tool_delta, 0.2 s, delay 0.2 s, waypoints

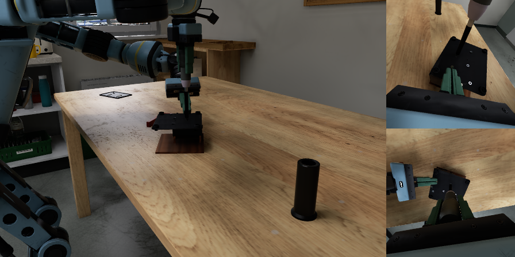R -25 125 929, 0 100 0, 49 0 -87, 35. L -26 264 1001, 15 58 -80, -98 0 -18, 2. Base. Camera 356, -1 31 95, 100 2 0

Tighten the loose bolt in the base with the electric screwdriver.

R500500503500500500465 L498500501500500500499 B500500500
